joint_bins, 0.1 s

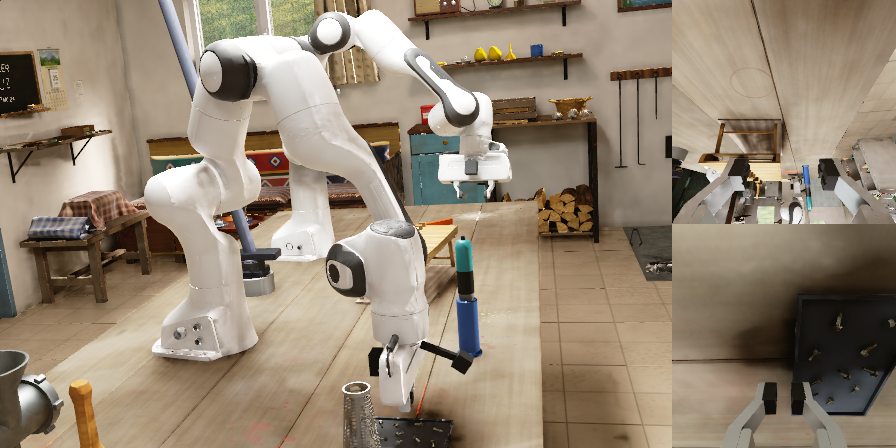R joints -32 30 -3 128 4 22 -36, 502 -671 34, 0 0 -100, -2 -100 0, 12. L joints -11 8 8 136 33 46 -127, 541 336 164, -6 -42 -91, 99 -14 0, 60. Camera 720 -1784 579, -26 94 -22, 97 24 -9

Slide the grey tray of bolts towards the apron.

127 131 128 126 128 127 127 38 128 128 128 128 128 128 128 190
